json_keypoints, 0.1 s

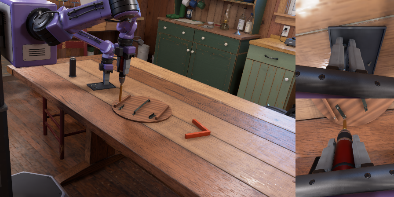R 427 -220 213, 0 0 -100, 17 -99 0, 31. L 565 121 15, 0 0 -100, -28 -96 0, 11. Base. Camera -372 -1288 639, 62 68 -38, 76 -63 12
{"right": {"points": [427.6, -220.0, 332.5, 423.1, -195.1, 212.5, 431.6, -245.3, 212.6]}, "left": {"points": [564.8, 121.1, 135.0, 560.3, 106.3, 15.1, 569.0, 135.8, 15.0]}, "base": [0.0, 0.0, 0.000]}

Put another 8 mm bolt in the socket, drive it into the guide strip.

{"right": {"points": [427.4, -219.8, 333.4, 425.5, -210.1, 213.4, 428.9, -229.8, 213.4]}, "left": {"points": [563.6, 121.1, 144.6, 556.7, 107.3, 24.6, 565.4, 136.8, 24.7]}}
